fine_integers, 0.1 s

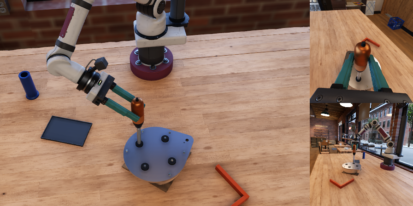R 404 -85 224, 37 79 -49, 91 -43 1, 35. Camera 985 -111 954, -64 8 -77, 12 99 0
40437,-8509,22423,-19641,-12516,-11519,3506

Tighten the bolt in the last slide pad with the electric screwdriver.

40436,-8508,22031,-19654,-12563,-11523,2548
